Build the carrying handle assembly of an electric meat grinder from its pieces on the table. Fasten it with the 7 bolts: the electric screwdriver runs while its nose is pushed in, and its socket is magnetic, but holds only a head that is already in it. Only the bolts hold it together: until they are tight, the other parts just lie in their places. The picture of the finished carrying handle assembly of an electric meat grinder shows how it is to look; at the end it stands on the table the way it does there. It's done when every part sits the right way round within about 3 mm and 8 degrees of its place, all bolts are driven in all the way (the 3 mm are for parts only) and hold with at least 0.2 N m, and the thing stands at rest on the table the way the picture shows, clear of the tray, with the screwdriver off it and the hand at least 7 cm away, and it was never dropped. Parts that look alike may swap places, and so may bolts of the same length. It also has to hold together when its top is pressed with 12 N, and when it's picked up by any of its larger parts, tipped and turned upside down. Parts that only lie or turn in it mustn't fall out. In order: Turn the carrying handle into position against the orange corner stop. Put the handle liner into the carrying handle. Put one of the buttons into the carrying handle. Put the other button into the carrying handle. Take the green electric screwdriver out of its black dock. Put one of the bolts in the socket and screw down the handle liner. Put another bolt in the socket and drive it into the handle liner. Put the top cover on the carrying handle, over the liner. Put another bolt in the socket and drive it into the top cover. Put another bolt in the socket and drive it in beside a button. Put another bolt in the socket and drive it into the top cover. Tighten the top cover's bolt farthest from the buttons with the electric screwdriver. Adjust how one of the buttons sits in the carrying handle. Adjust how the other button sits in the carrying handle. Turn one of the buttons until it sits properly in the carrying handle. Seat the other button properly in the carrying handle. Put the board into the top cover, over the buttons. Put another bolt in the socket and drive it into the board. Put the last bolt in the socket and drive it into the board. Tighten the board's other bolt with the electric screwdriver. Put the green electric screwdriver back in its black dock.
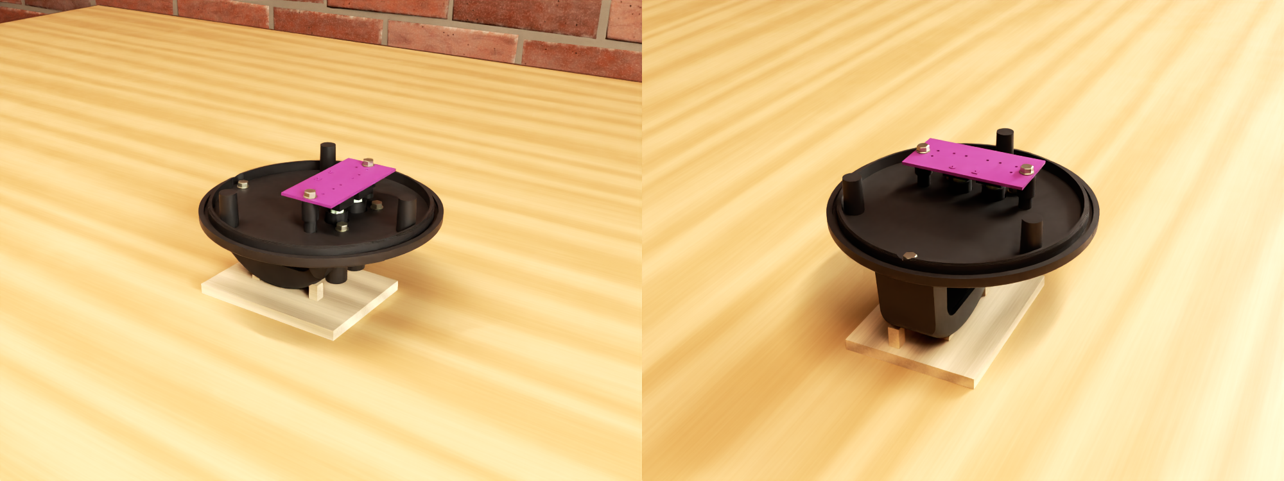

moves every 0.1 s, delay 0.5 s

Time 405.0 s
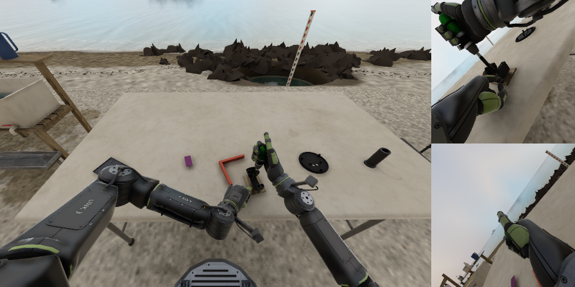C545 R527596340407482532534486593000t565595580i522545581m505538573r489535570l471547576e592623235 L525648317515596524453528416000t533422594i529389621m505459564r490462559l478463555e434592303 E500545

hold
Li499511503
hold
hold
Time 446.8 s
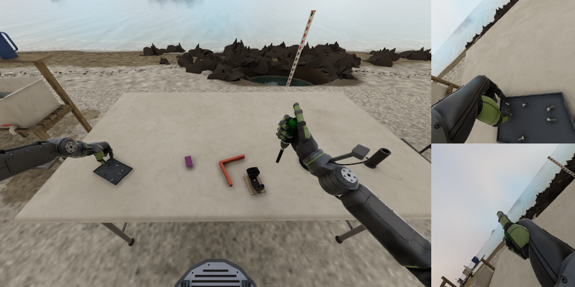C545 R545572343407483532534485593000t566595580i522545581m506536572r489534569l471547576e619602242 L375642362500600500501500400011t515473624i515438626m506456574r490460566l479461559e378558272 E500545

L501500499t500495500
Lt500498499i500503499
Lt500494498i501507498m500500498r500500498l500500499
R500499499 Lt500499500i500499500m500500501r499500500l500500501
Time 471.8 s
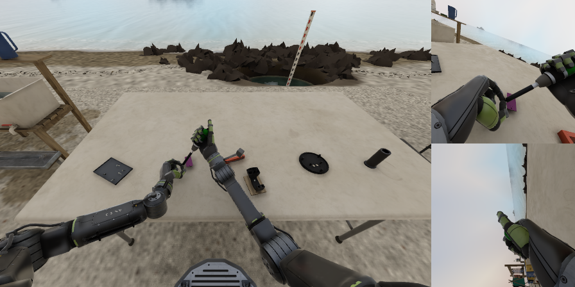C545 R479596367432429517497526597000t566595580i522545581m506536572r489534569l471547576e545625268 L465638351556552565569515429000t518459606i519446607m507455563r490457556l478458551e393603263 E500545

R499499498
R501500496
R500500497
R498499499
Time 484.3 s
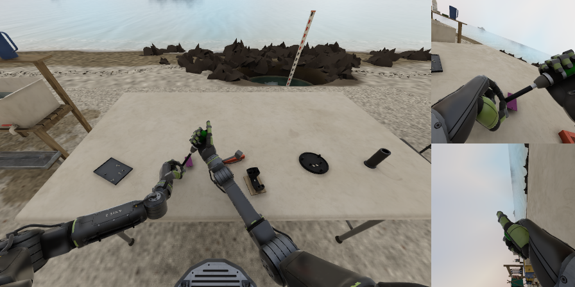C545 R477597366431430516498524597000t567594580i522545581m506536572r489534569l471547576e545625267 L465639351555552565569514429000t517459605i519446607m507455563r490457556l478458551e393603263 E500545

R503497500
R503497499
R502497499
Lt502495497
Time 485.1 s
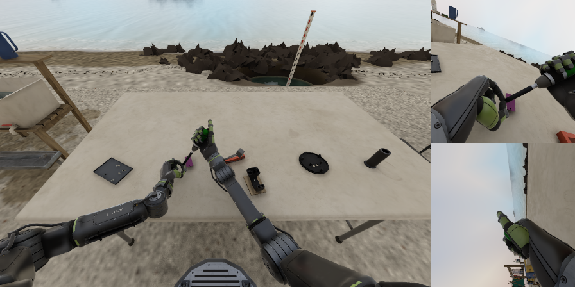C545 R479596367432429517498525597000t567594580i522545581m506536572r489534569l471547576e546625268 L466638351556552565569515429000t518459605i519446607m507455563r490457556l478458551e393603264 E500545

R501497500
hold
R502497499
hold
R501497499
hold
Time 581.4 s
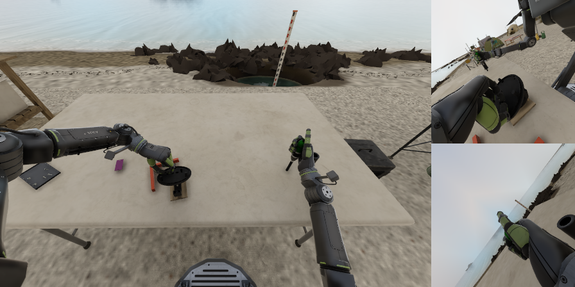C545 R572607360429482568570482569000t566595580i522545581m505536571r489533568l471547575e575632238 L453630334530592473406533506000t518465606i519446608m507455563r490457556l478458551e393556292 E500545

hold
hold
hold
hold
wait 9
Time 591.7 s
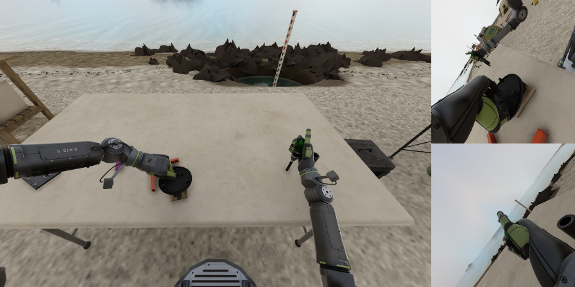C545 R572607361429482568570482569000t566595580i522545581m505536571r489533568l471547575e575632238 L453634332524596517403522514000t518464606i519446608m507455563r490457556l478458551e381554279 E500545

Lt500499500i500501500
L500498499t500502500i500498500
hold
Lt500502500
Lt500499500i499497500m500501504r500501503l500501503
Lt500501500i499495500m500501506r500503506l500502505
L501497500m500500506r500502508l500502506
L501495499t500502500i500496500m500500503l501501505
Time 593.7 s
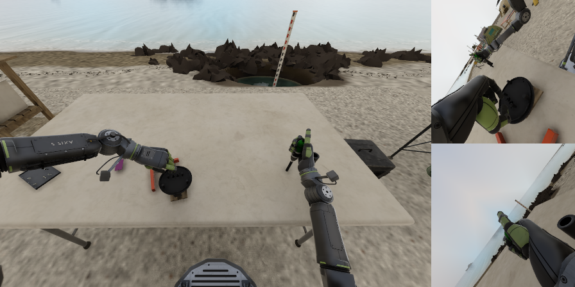C545 R572607361429482568570482569000t565595580i522545580m505536570r489533567l471547575e575632239 L454626336524596517403522514006t518468606i518438608m507456574r490460566l479461559e382550280 E500545

hold
hold
hold
hold
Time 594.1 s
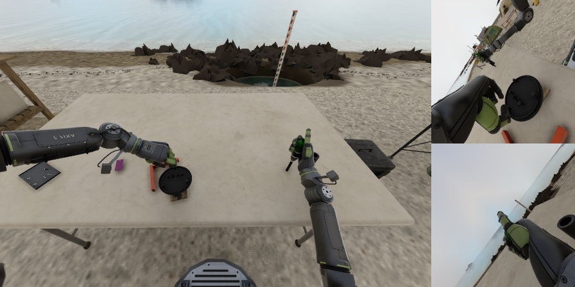C545 R572607361429482568570482569000t565595580i522545580m505536570r489533567l471547575e575632238 L454624338524596517403522514006t518468606i518438608m507456574r490460566l479461559e383550281 E500545

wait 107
R501498499
R500494498
R500488498
R500481499
R501477499
R501480499
R500486499
R500492499
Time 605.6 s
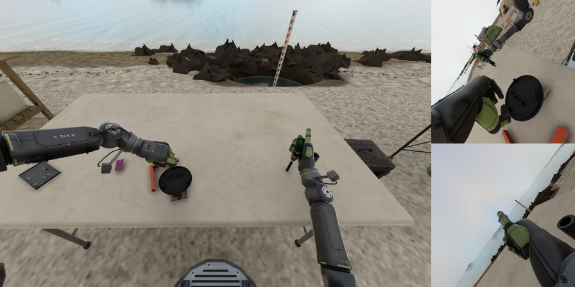C545 R572606360429482568570482569000t565595580i522545580m505536570r489533567l471547575e577632238 L454624338524596517403522514006t518468606i518438608m507456574r490460566l479461559e383550281 E500545

hold
hold
hold
hold
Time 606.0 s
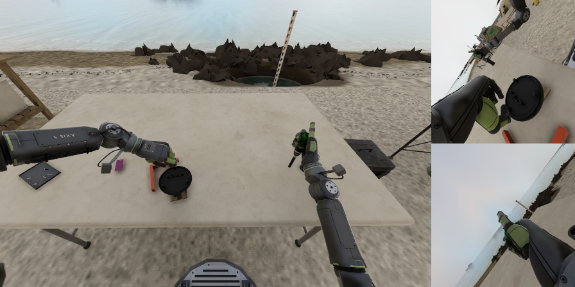C545 R572598360429482568570482569000t565595580i522545580m505536570r489533567l471547575e587628238 L454624338524596517403522514006t518468606i518438608m507456574r490460566l479461559e383550281 E500545

B500502500
B499509500
B499519500
B498529500
B497539501
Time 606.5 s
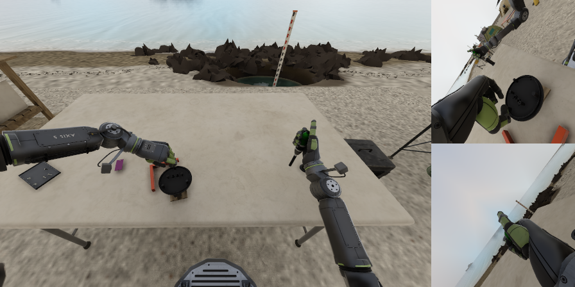C545 R572597360429482568570482569000t565595580i522545580m505536570r489533567l471547575e588628238 L454624338524596517403522514006t518468606i518438608m507456574r490460566l479461559e383550281 E500545

B496547501
B496553501
B496558501
B495562501
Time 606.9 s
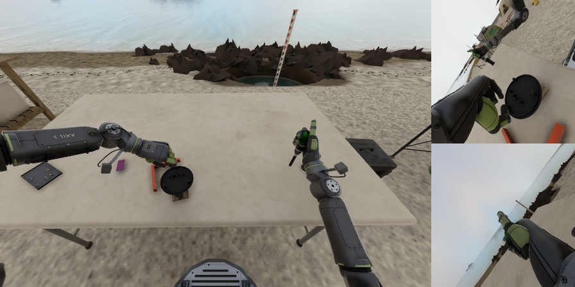C545 R571593362430481569571482568000t565595580i522545580m505536570r489533567l471547575e583624240 L453619341523596517403521515006t518468606i518438608m507456574r490460566l479461559e378545284 E500545

B495563500
B495563500
B495561501
B496556501
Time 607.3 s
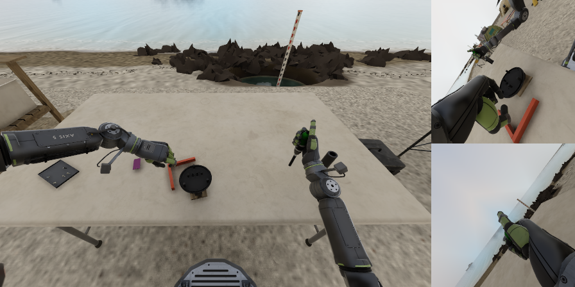C544 R565596360429482568571482568000t565595580i522545580m505536570r489533567l471547575e577627237 L447622338524596517403522514006t518468606i518438608m507456574r490460566l479461559e372548280 E500545

B496550501
B497543500
B497534500
B498524500
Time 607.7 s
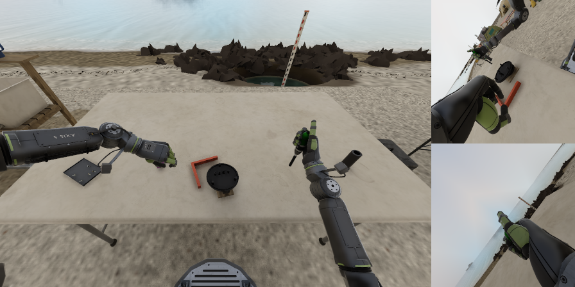C546 R565596359430482569571482568000t565595580i522545580m505536570r489533567l471547575e577627236 L447622338524596517403522515006t518468606i518438608m507456574r490460566l479461559e373548281 E500545

B499514501
hold
hold
hold
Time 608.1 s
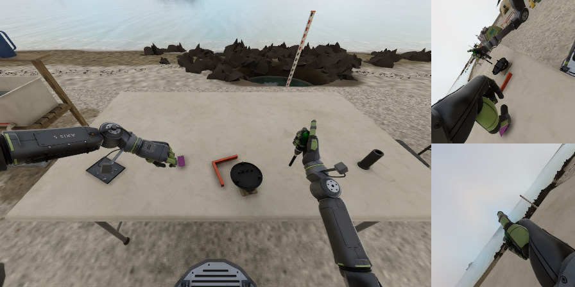C545 R568599359430482569571482568000t565595580i522545580m505536570r489533567l471547575e582630236 L451626338524595517404522515006t518468606i518438608m507456574r490460566l479461559e378551281 E500545

hold
hold
hold
hold
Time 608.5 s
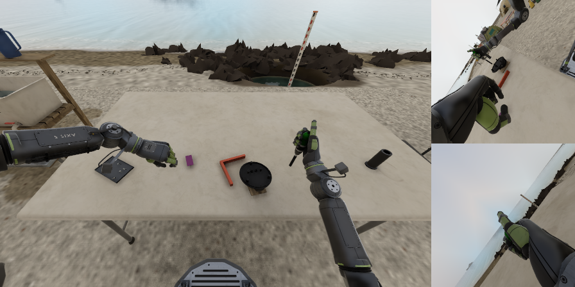C545 R574595361429482568571482569000t565595580i522545580m505536570r489533567l471547575e589626239 L456622339524596517403522514006t518468606i518438608m507456574r490460566l479461559e385548282 E500545

hold
hold
hold
hold
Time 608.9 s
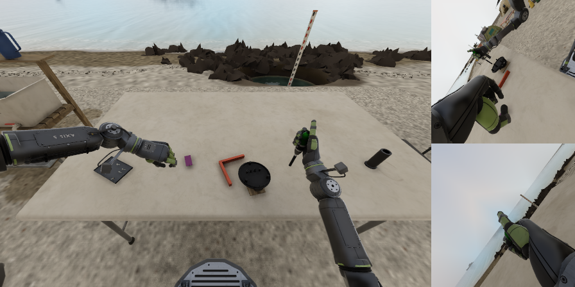C545 R571594362429482568571482568000t565595580i522545580m505536570r489533567l471547575e587625239 L453621340524596517403522514006t518468606i518438608m507456574r490460566l479461559e382546283 E500545

hold
hold
hold
hold
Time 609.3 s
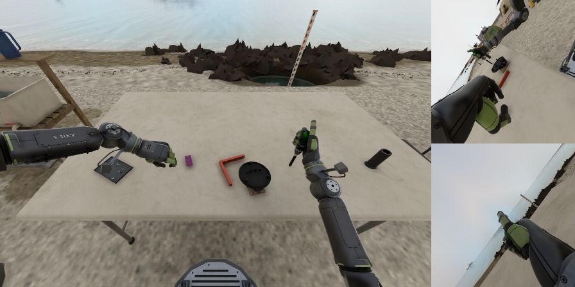C545 R572594362429482568571482568000t565595580i522545580m505536570r489533567l471547575e587625239 L454621340524596517403522514006t518468606i518438608m507456574r490460566l479461559e383546283 E500545

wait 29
L499498499
R499497498 L496496500500498500500
R497496497500499500500 L489495501499494501500
R495494495500497500500 L477496502498488502500
R492491494500496499500 L466499503498482502500t500499500i500501499e484502476
R489488491500494499500 L457502504497478503500t500497499i500503498m500500499r500500499e482507471
R486486489500493500500e520489496 L453505505496475503500t501494497i501506497m500500497r500500497l500500498
R484485488499492500500 L453505506496474503500t501491496i502509496l500500497e486506473
R483483488500492500500 L454504507496475503500m500500497r500500497e488509475
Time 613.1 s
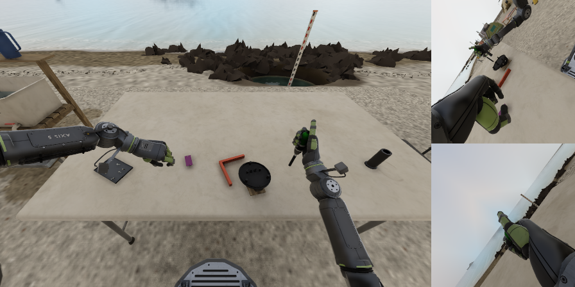C545 R570593361428481567569482570000t565595580i522545580m505536570r489533567l471547575e588624239 L448619341521596518402520505006t518468606i518438608m507456574r490460566l479461559e380545279 E500545

R483484488500492500500 L452505506495475503500i500504499m500500497r500500497l501500497
R482483488500491499500 L452504506496475502500t499506504i498494504m500500503r500500502l500500502e493504481
R483483489500491499500e520484503 L452504506496475501500m500500502r500499503l500500502
R484483489500491500500 L452505506495474501500e496503488
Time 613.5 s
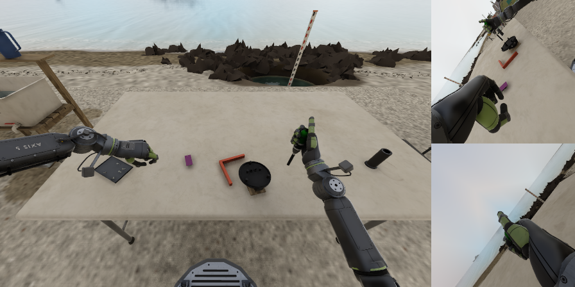C545 R564587357422482560562482576000t565595580i522545580m505536570r489533567l471547575e597619237 L429621343511598518406516469000t518463604i519443605m507456572r490460564l479461558e373547267 E500545

R483482489500491500500 L452504508495474501500m499500502r500500502l500500502
R483484489500492500500 L452506507495475500500
R485483489500493499500 L452503506496475499500
R486485490500493499500 L452504505496475499500
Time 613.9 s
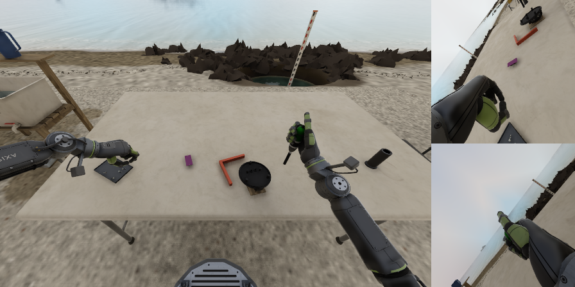C545 R556581351415482549552482583000t565595580i522545580m505536570r489533567l471547575e606613238 L408624346502599513424510436000t518464605i518442607m507456572r490460564l479461558e370549259 E500545

R488488491500494500500 L455505504496477499500
R491491493500495500500 L461506504496480499500
R494494496 L475507503498487500500
R497496497500498499500 L488506502499493500500
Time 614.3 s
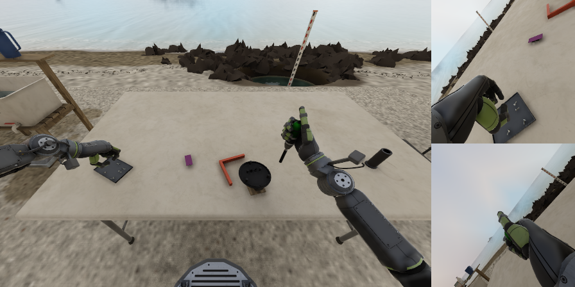C545 R549573347410482539542482589000t565595580i522545580m505536570r489533567l471547575e614606241 L387626349500600506454505412002t518466606i518440608m506457574r490460566l479461559e369550257 E500545

hold
hold
L501498499
hold
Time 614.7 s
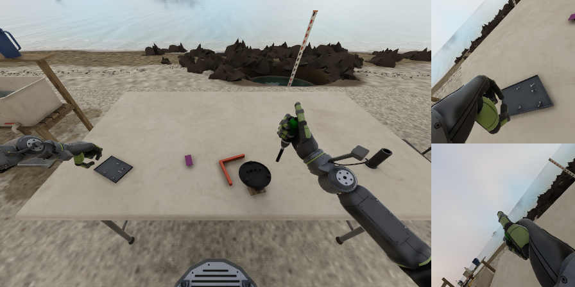C545 R544570344407482533536483592000t565595580i522545580m505536570r489533567l471547575e617602243 L370629351501600501481501402002t518466606i518440608m506457574r490460566l479461560e370550259 E500545

hold
hold
hold
hold
hold
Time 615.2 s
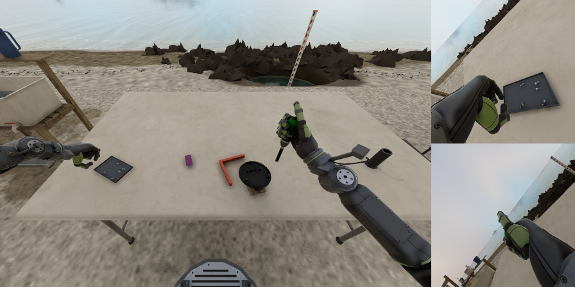C545 R544570344407482532535482592000t565595580i522545580m505536570r489533567l471547575e617602243 L369630351501600500483500401002t518466606i518440608m506457574r490460566l479461560e370550259 E500545

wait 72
L501494499
L501487498
L501478498
L502471499
L502473500
L501480500
L501489499
L501495499
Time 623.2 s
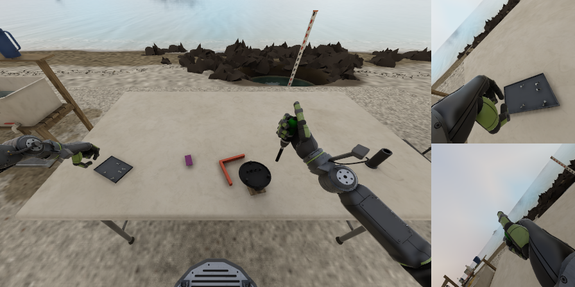C545 R544570344407482532535482592000t565595580i522545580m505536570r489533567l471547575e617602243 L369626350501600500483500401002t518466606i518440608m506457574r490460566l479461560e370549257 E500545

hold
hold
hold
hold
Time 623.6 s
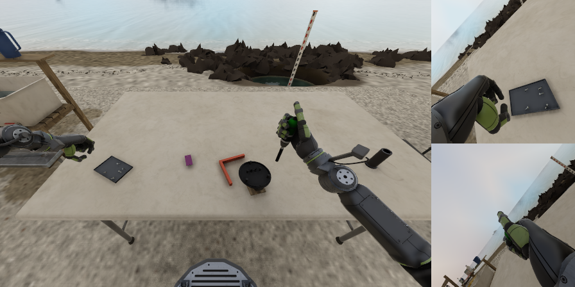C545 R544570344407482532535482592000t565595580i522545580m505536570r489533567l471547575e617602243 L370617351501600500483500401002t518466606i518440608m506457574r490460566l479461560e369547255 E500545

L501498500
L503497501501501500500
L505497502503502499500
L507496503504504499500
L509494504505505498500
L512493505506506498500
L513492507508507498500
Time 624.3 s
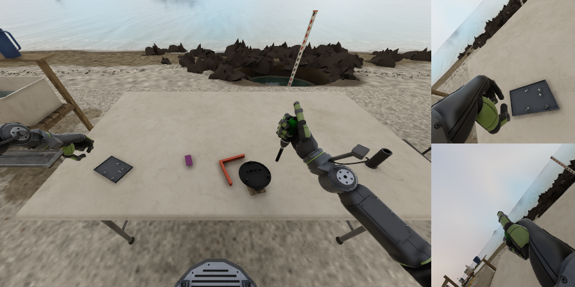C545 R544570344407482532535482592000t565595580i522545580m505536570r489533567l471547575e617602243 L370616351501600500483500401002t518466606i518440608m506457574r490460566l479461560e369547255 E500545

L514490509510507498500
L514489510511507498500
L514487511512507498500e500500500
L512485511513506499500
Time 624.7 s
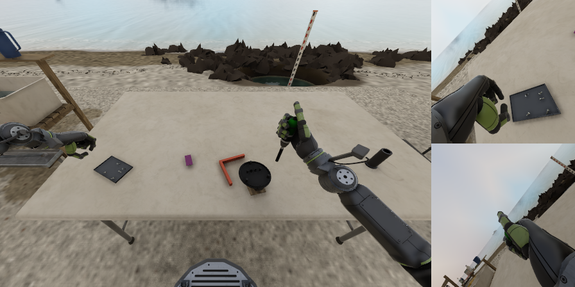C545 R544570344407482532535482592000t565595580i522545580m505536570r489533567l471547575e617602243 L373615353503600506477507403002t518466606i518440608m506457574r490460566l479461560e369548255 E500545

L511484513515505500500
L508484513515504500500e500502499
L505482513515502501500
L502482513515500503500e500501499
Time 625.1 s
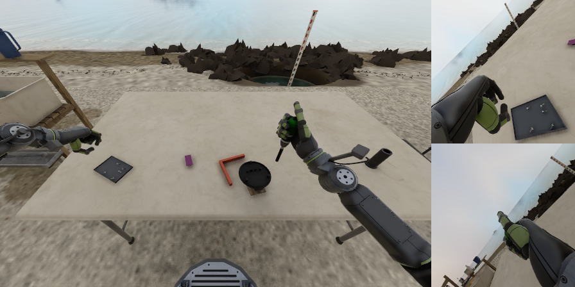C545 R544570344407482532535482592000t565595580i522545580m505536570r489533567l471547575e617602243 L379611358507598520467522408002t518466606i518440608m506457574r490460566l479461560e369549255 E500545

R500499499500500500500e501501501 L499485511514498504500
L496485511513496505500e500502498
Re503499501 L492489509511494506500
L490490508509493507500e500500499
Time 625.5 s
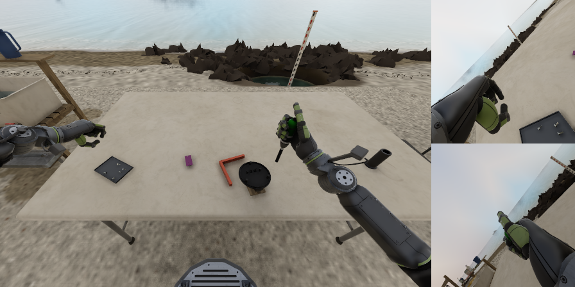C545 R544570344407482532535482592000t565595580i522545580m505536570r489533567l471547575e616603243 L383605365509591540461540417002t518466606i518440608m506457574r490460566l479461560e369551255 E500545

Re504499501 L488497504506492508500
Re505498502 L487498502503492508500
Re508499503 L486505498500492509500
Re508498504 L487506496497492509500e499501498
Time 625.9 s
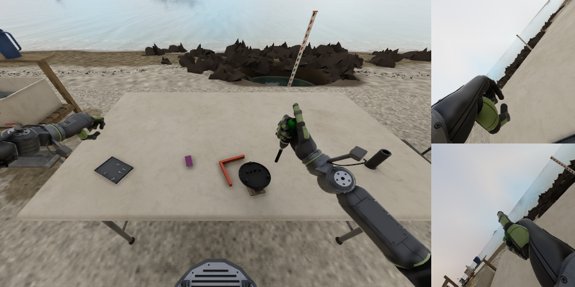C545 R544571344407482532535482592000t565595580i522545580m505536570r489533567l471547575e615604243 L381599371501582557461553425002t518466606i518440608m506457574r490460566l479461560e369552254 E500545

Re508498504 L489511493494494508500
Re508498503 L490518489490495509500e499504498
Re508498503 L494518487489497509500
Re507498503 L498520484487499507500e499503498
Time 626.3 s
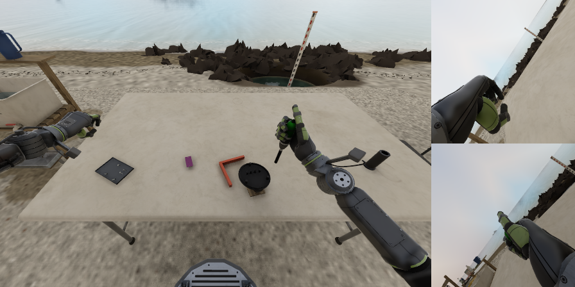C545 R542571343407482532535482592000t565595580i522545580m505536570r489533567l471547575e613604241 L374599373485577562464554424002t518466606i518440608m506457574r490460566l479461560e367553253 E500545

L500518484487501505500
L503519482486502504500
L504515483486503501500e500502499
L505515483486503498500
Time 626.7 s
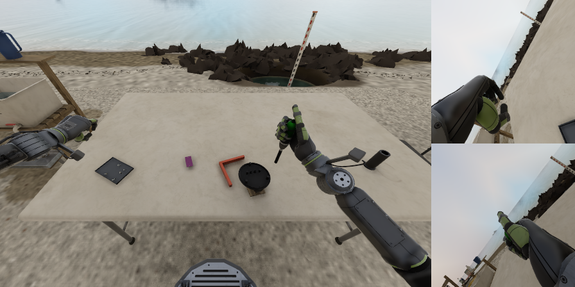C545 R543571343407482532535482592000t565595580i522545580m505536570r489533567l471547575e613604241 L368605369471580552465542416002t518466606i518440608m506457574r490460566l479461560e367554252 E500545

L504512484487502496500
L503507486489499494500
L501505488489497491500
L498502490490494489500
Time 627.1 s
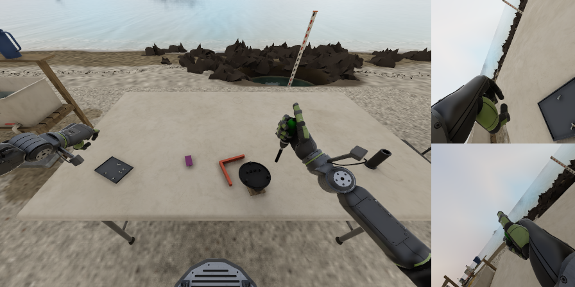C545 R544571344407482532535482592000t565595580i522545580m505536570r489533567l471547575e616603243 L370613362466587536461522411002t518466606i518440608m506457574r490460566l479461560e368554252 E500545

L497499492491492488500
L496496494493490487500
L496494495494490488500
L497494496495491490500
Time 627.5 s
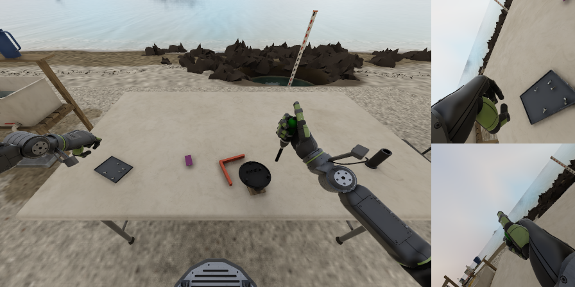C545 R544570344407482532535482592000t565595580i522545580m505536570r489533567l471547575e617602243 L371618355473594520461508408002t518466606i518440608m506457574r490460566l479461560e368553253 E500545

L498495498496493492500
L499496499498496495500
L500497499499498498500
hold
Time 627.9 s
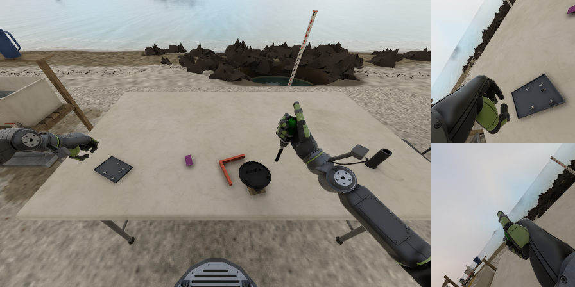C545 R544570344407482532535482592000t565595580i522545580m505536570r489533567l471547575e617602243 L370618352490599505474503404002t518466606i518440608m506457574r490460566l479461560e369553254 E500545

hold
hold
hold
hold
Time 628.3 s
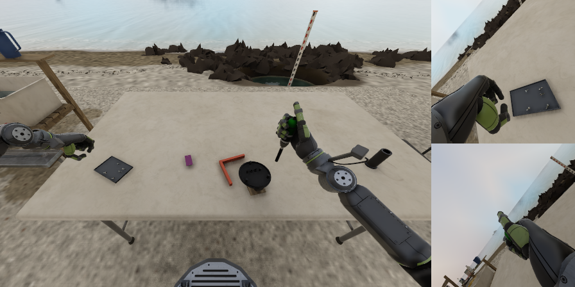C545 R544570344407482532535482592000t565595580i522545580m505536570r489533567l471547575e617602243 L370617351500600500482500402002t518466606i518440608m506457574r490460566l479461560e369553254 E500545

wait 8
Li500500501
Lt500505506i498494508
Lt500517515i497478516
Lt500533517i496463515
Lt501539510i498466507
Lt500527503i501477499
Lt497514499
Lt497505499
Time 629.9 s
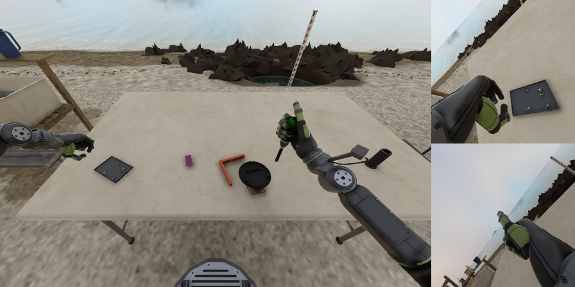C545 R544570344407482532535482592000t565595580i522545580m505536570r489533567l471547575e617602243 L370617351500600500483500401007t518469610i517436614m506457574r490460566l479461560e369553254 E500545

hold
hold
Lt500498500i500501500
L501500498t500490501i500505501
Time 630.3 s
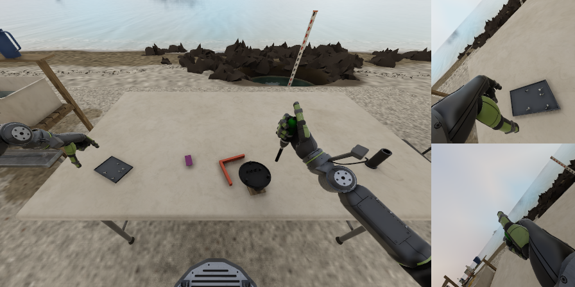C545 R544570344407482532535482592000t565595580i522545580m505536570r489533567l471547575e617602243 L370617351500600500483500401068t518509624i515396624m506456574r490460566l479461560e369553254 E500545

L501502498500502500500
L503506498500504500500t500492501i500509501
L505511497500507500500t500493501i500508501
L506516496500509500500t500493500i500507500
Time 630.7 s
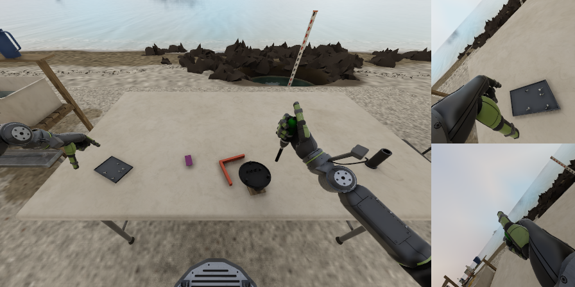C545 R544570344407482532535482592000t565595580i522545580m505536570r489533567l471547575e617602243 L370617351500600500483500401071t515511623i515395624m506456574r490460566l479461560e369553254 E500545

L506518496501509500500i500506500
L507519496501510500500t500496500i500505500
L507520496500510500500t499495500i499506500
L507519497500510500500i499506500
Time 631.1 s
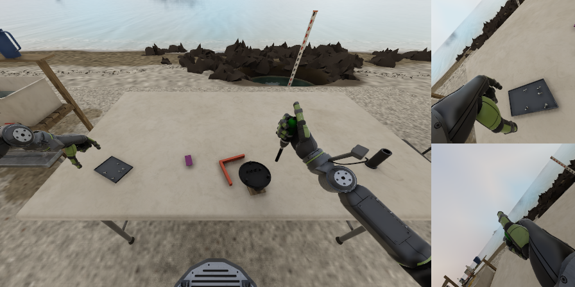C545 R544570344407482532535482592000t565595580i522545580m505536570r489533567l471547575e617602243 L371620350500600499477500403055t515500625i515405625m506456574r490460566l479461560e369554255 E500545

L507518497500510500500t500496500i500505500
L505517497500509500500t500496500i500505500
L504515498500506500500i500505500
L502511498500503500500t500497500i500505500
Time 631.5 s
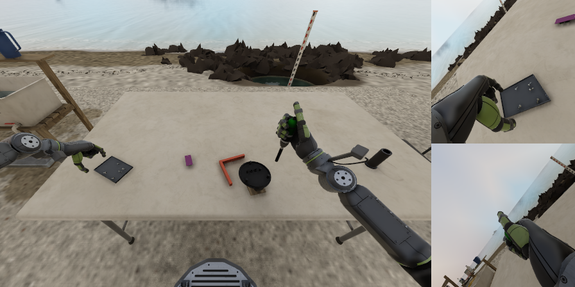C545 R544570344407482532535482592000t565595580i522545580m505536570r489533567l471547575e617602243 L373629349500600500463500407044t515494624i515412625m506456574r490460566l479461560e370556257 E500545

L501506498t500497500i500505500
L501502499t500497500i500505500
L501500499t500496500i500505500
Lt500496500i500505500
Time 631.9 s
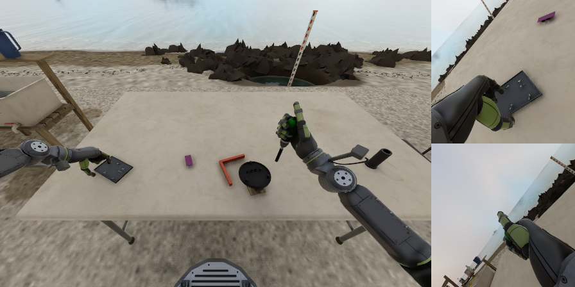C545 R544570344407482532535482592000t565595580i522545580m505536570r489533567l471547575e617602243 L375637348500600500452500413036t515489624i515418625m506456574r490460566l479461560e371560260 E500545

Lt500496500i500505500
Lt500496500i500505500
Lt500496500i500505500
Lt500495500i500505500
